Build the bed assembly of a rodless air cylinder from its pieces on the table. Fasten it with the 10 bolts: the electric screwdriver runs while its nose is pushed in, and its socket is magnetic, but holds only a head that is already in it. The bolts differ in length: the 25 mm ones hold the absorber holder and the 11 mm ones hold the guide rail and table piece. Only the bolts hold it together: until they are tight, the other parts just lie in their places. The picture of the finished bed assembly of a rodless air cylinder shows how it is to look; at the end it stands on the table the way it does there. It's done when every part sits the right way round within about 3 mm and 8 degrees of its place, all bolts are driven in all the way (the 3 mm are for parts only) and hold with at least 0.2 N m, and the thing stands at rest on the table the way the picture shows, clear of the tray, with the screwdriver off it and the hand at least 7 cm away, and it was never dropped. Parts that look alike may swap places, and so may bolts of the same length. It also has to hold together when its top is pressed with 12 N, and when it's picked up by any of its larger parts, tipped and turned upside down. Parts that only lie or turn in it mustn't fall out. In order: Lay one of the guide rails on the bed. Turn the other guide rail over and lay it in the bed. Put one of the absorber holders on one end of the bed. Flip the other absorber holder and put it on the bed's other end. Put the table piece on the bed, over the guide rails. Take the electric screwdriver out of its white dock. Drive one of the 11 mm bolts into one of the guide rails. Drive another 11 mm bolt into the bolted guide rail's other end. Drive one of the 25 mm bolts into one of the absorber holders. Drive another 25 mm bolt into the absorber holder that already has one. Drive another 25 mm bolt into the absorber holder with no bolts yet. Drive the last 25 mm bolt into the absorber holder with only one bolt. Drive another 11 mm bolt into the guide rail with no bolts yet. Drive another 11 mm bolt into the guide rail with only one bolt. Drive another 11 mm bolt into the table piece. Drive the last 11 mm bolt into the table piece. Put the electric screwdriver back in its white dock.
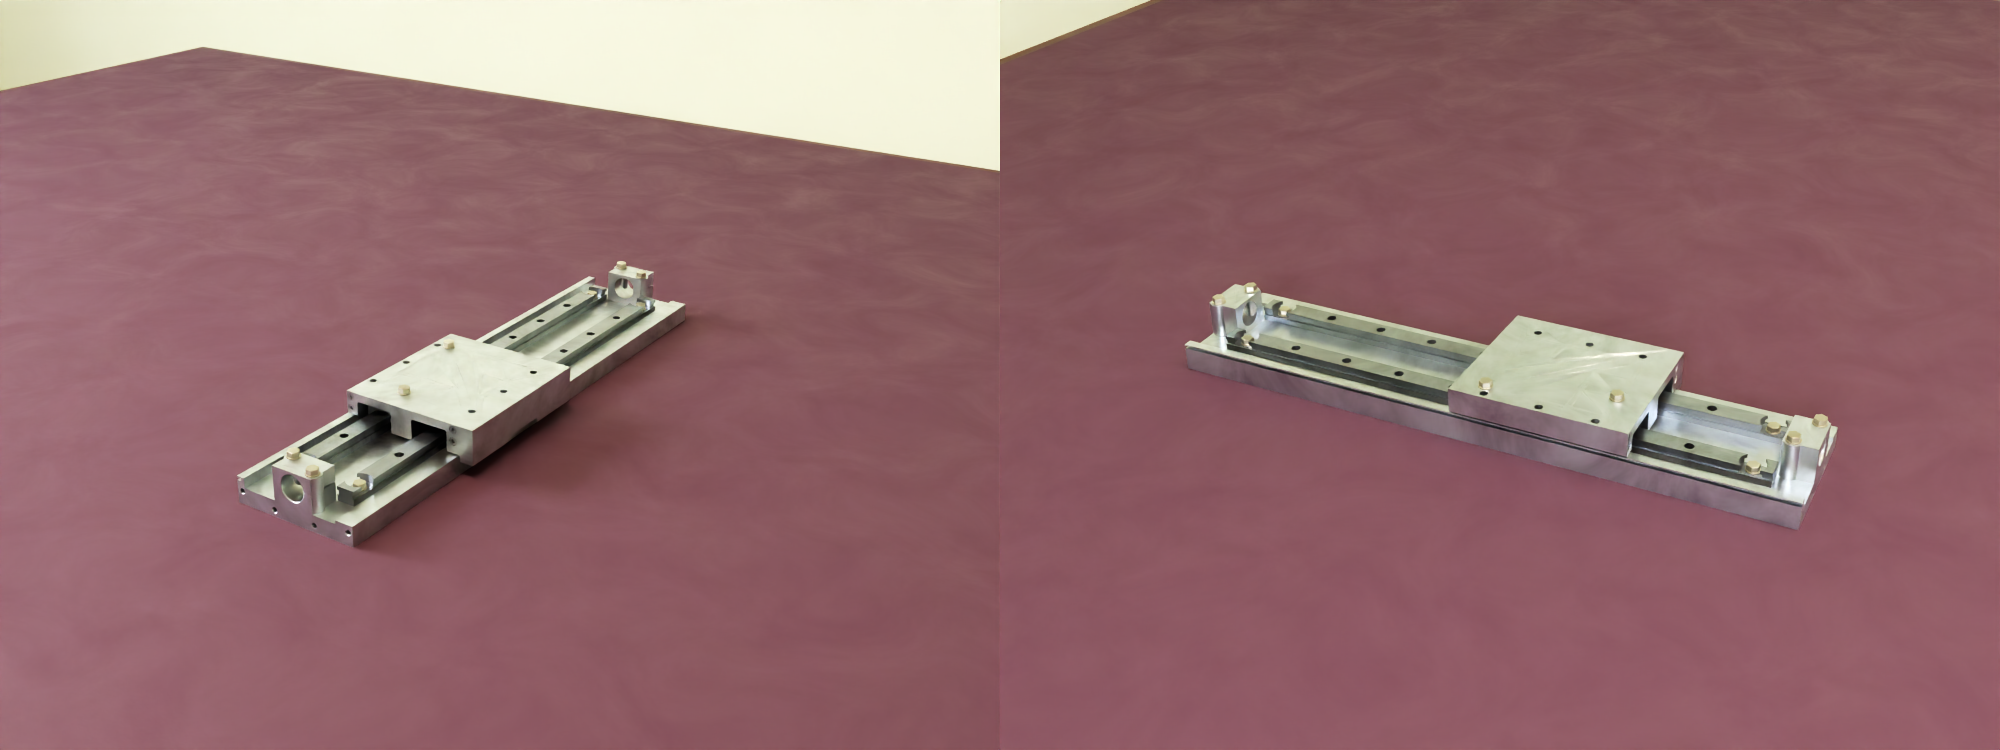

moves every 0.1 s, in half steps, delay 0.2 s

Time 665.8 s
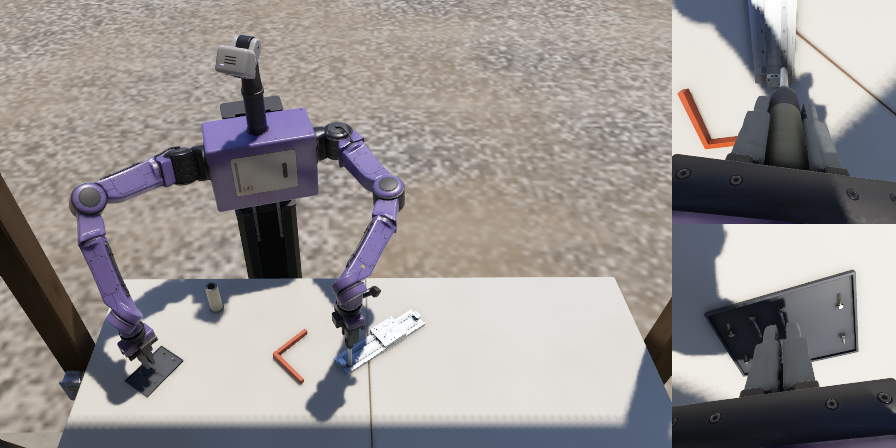C544 R351865477507600493564500577008e321758539 L502835477502600499542498409029e531768554

hold
hold
L500510500
hold
hold
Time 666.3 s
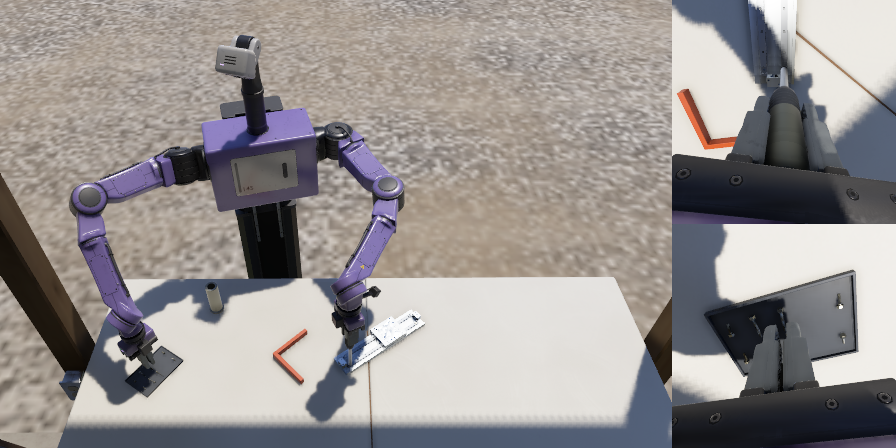C544 R351865477507600493564500577008e321758539 L502835477502600499542498409029e531768554

hold
hold
L500510500
hold
hold
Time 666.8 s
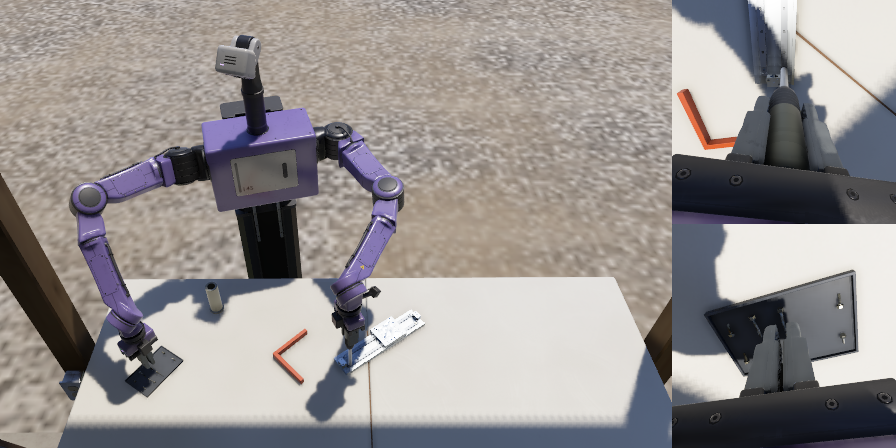C544 R351865477507600493564500577008e321758539 L502835477502600499542498409029e531768554

hold
L500510500
hold
hold
L500510500
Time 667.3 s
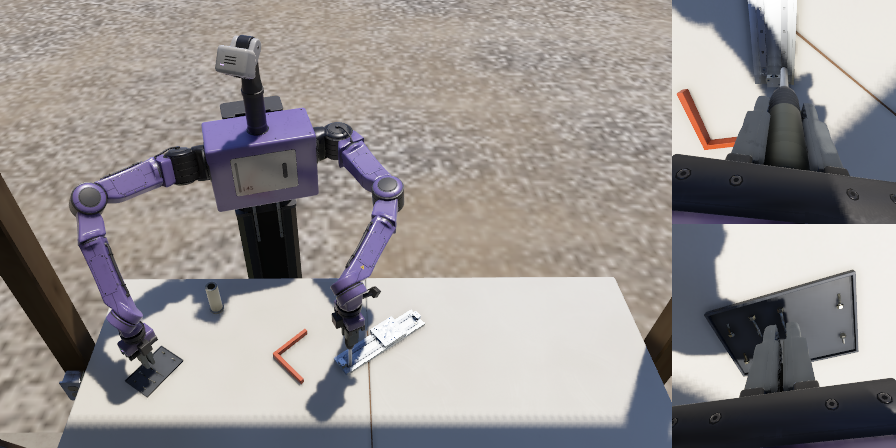C544 R351865477507600493564500577008e321758539 L502835477502600499542499409029e531768554

hold
hold
hold
hold
hold
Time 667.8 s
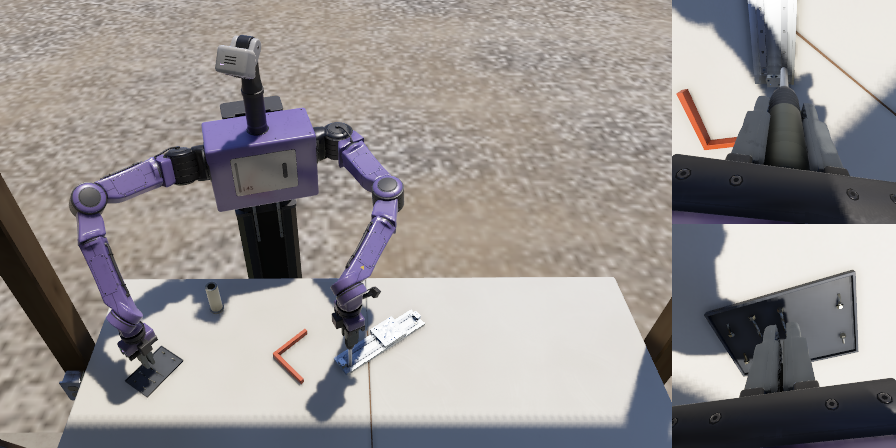C544 R351865477507600493564500577008e321758539 L502835477502600499542499409029e531768554

L500510500
hold
hold
hold
hold
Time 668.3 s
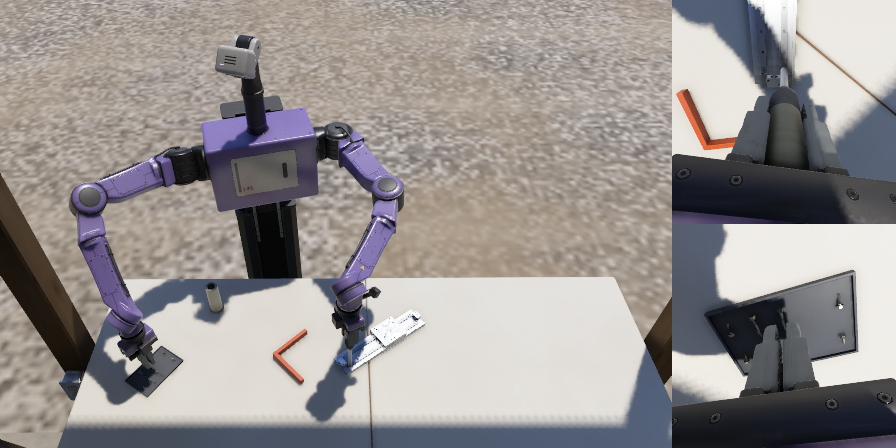C544 R351865477507600493564500577008e321758539 L502835477502600499542499409029e531768554

L500510500
hold
hold
L500510500
hold
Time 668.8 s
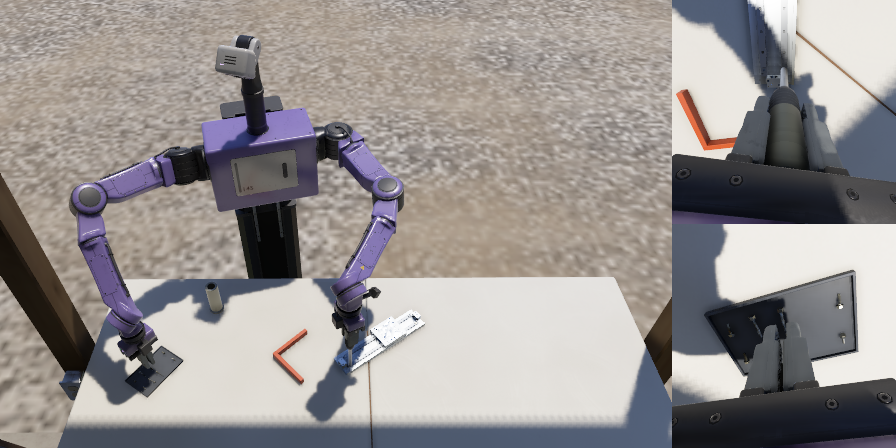C544 R351865477507600493564500577008e321758539 L502835477502600499542499409029e531769554

hold
L500510500
hold
hold
L500510500
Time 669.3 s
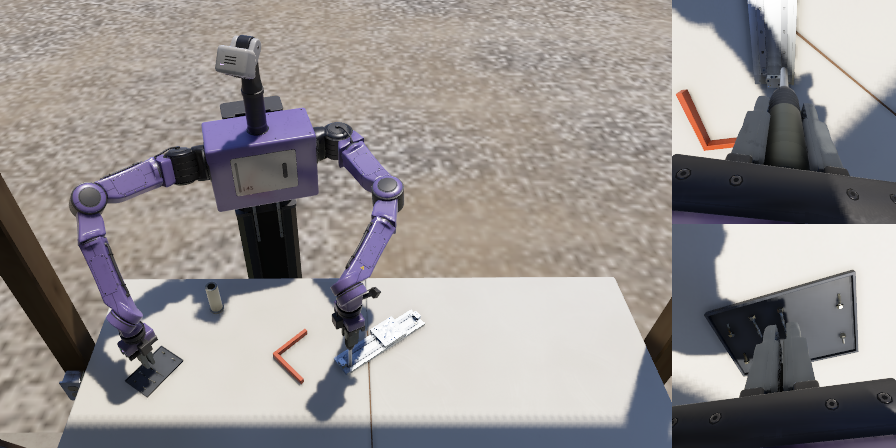C544 R351865477507600493564500577008e321758539 L502836477502600499542499409029e531769554

hold
hold
hold
hold
hold
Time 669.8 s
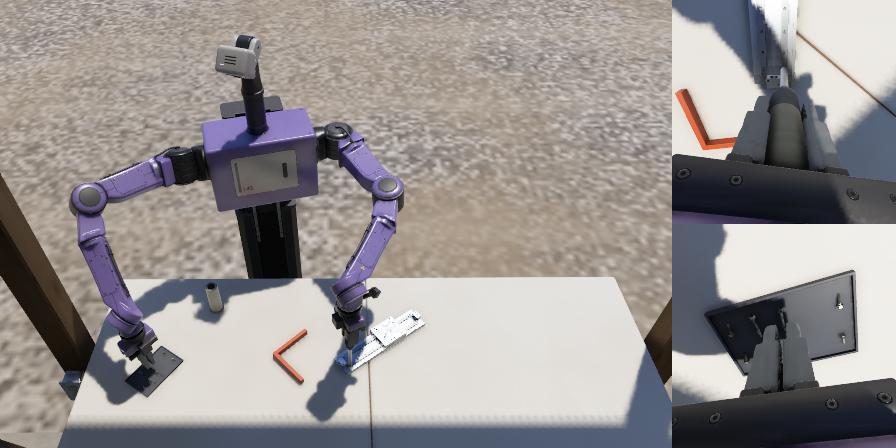C544 R351865477507600493564500577008e321758539 L502836477502600499542499409029e531769554

hold
hold
hold
hold
hold
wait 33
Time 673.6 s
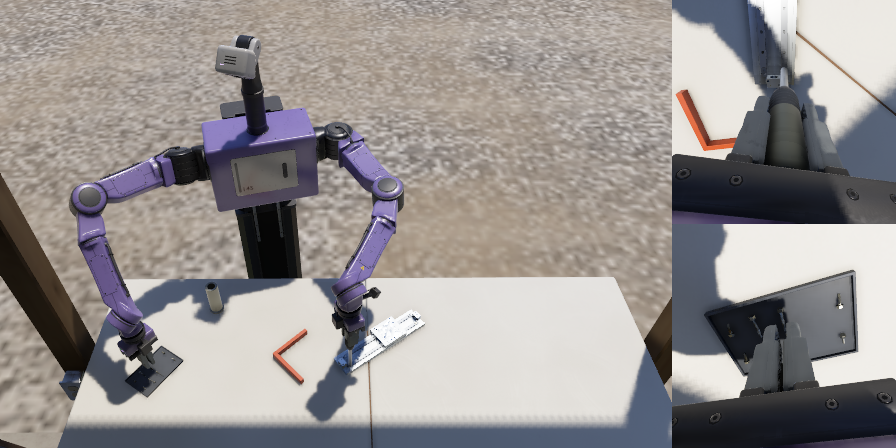C544 R351865477507600493564500577008e321758539 L502836477502600499542499409029e531769554

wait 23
R500506500e497508503 L500500500
R500512500 L500490500
R500522500 L500472500
R500528500 L500460500
R500526500 L500444500
R499522501 L501446501
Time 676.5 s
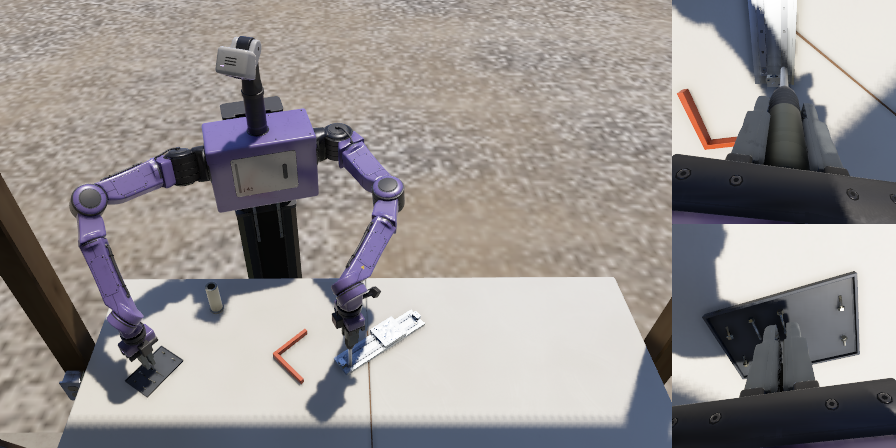C544 R351868477507600494564500577008e321759538 L502834477502600500542499409029e531767555

R499516501 L500460503
R500512500 Le501496501
R500508500
hold
hold
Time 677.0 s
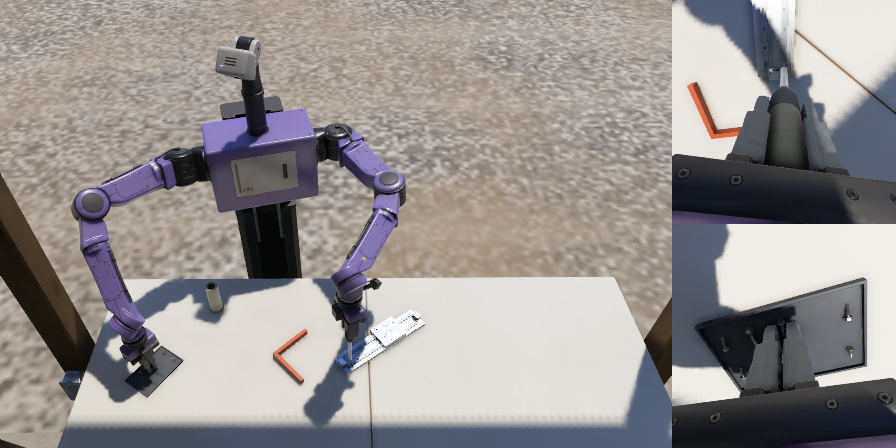C544 R351872477507600494564500577008e322761537 L502826477501600499542499409029e532764555

hold
hold
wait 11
R500504500500500500492
hold
hold
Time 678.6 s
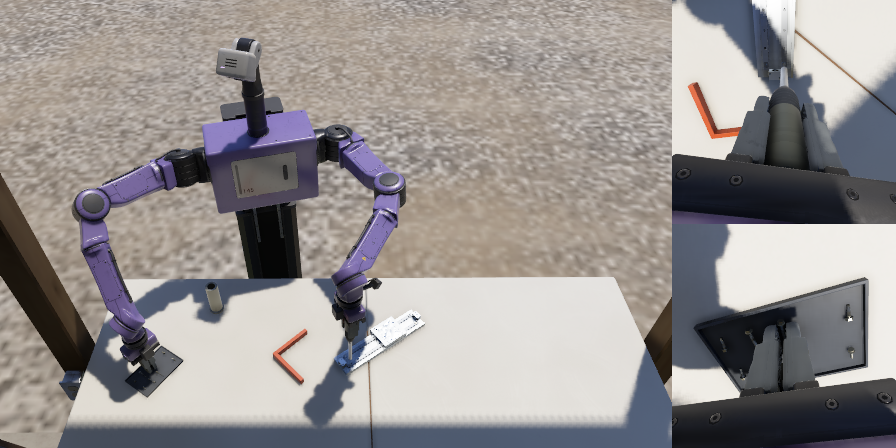C544 R351872477507600494564500577008e322761537 L502826477501600499542499409029e532765555

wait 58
R499498501 L500494500
R500480503 L497484503
R508462506503504497500 L494472506
R534448517513514493500 L486462514500502500500
R565450531524526487500 L477458525500506500500
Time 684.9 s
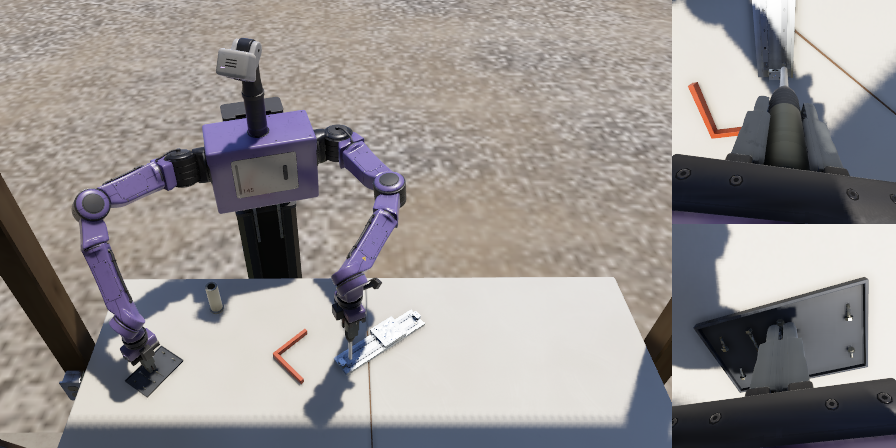C544 R351870476507600494564500577002e321760538 L502825477501600499542499409029e532764555

R598464544537536483500 L465458535500508500500
R619478551545544480500e542492460 L455460543500510500500
R630490553552548482500 L445466550501512501500
R633492556555550484500 L438470557501514501500
R634492558557548486500e562514449 L432474560501516501500e510484510
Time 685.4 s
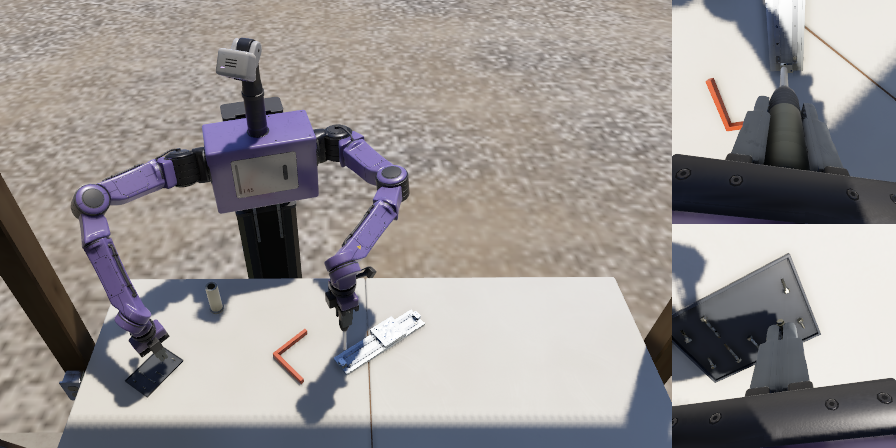C544 R366863484517598510577480560002e327757534 L496817483502600499538498408029e535759557

R636490559558548487500 L434474561500516500500
R636488559559546491500 L434476561500516500500
R634486558562544494500 L432476562501514501500
R633486556562542497500e569534459 L432478562501514501500e497484500
R633486556565540500500 L432478562501514501500
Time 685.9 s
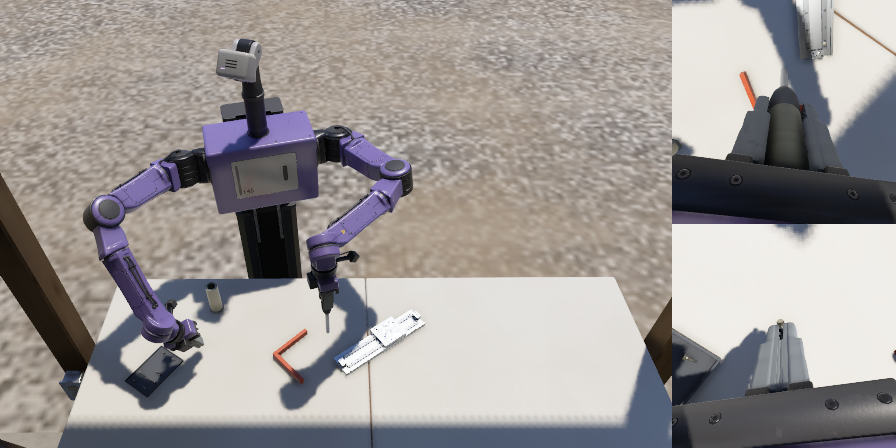C544 R393861495532586539588458520002e340760524 L483812494501600498528498404029e536754559

R632486558565538503500 L434480561500514500500
R632488558566536504500 L432484560500514500500
R632488555566534507500 L435486557500512500500
R632488555568530508500 L439490555501510501500e484490493
R633486553571526511500 L444496551
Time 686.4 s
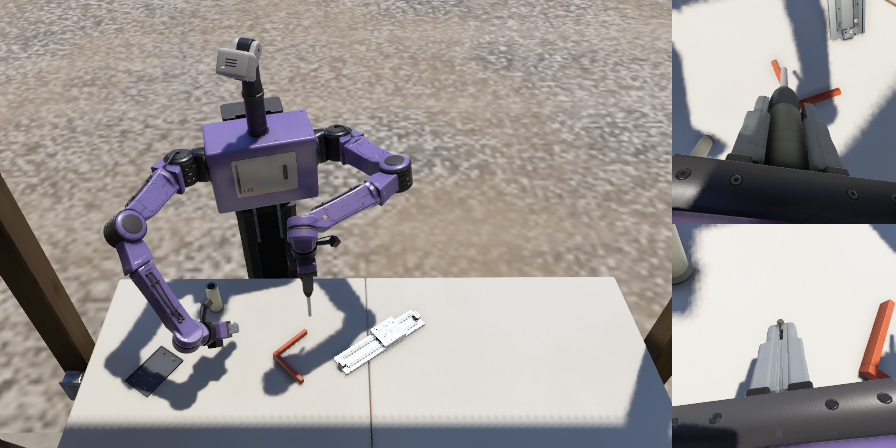C544 R419858506545563563589460477002e355768517 L469808506501600499519498402029e534751559

R630486553571522511500 L449502548501504501500
R626486549569520513500 L456506541
R613488545562516511500 L462508535
R591490537550512510500 L466508531
R565492525535508507500 L473506524
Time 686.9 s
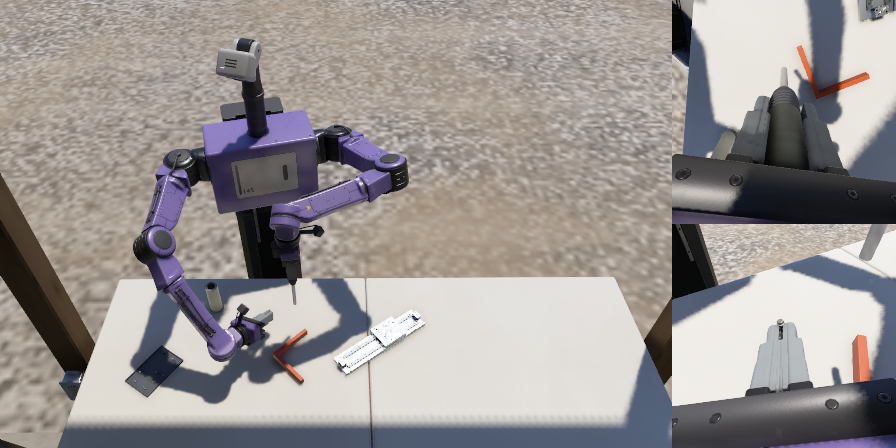C544 R445855517553533578585486449002e373782516 L459808516500600499515499401029e531749557

R537494514520504506500 L483502517
L492500509
hold
hold
hold
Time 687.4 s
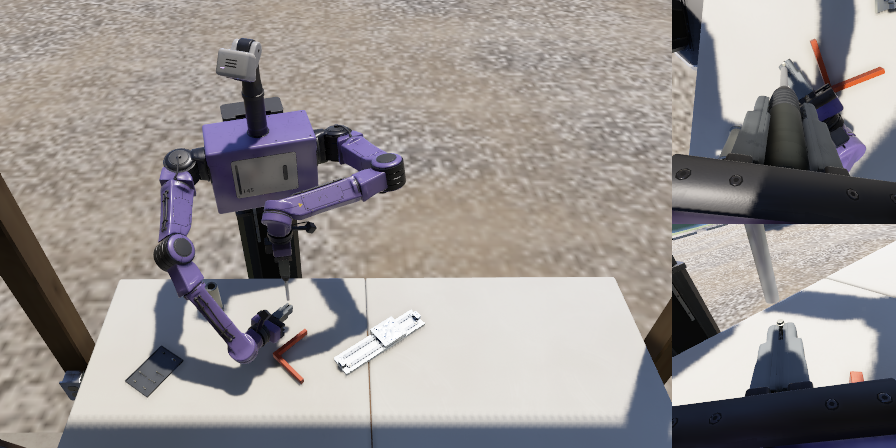C544 R456853521555519581583501444002e379787517 L454810520500600499515499401029e530748557

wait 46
L501504501500502500500e503510497
Re497508503 L503510500
L504516501500504500500
L507518501500504500500
R500500500 L504518501
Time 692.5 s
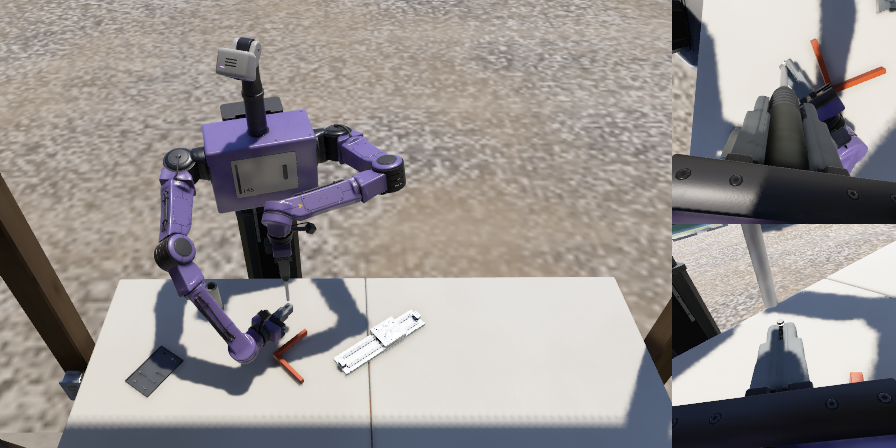C544 R456853521555519581583501444002e379788518 L455811520500600499514499401029e530750556

L504514501
L501512501
L501508501
L500506500
hold
